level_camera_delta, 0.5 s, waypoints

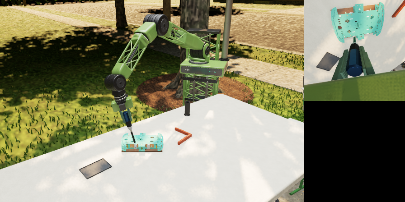R -151 687 1247, 22 97 -3, 97 -22 10, 28. Base. Camera 1641, -1 41 91, 100 2 0

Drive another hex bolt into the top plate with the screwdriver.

R486487499504500526487 B500500500
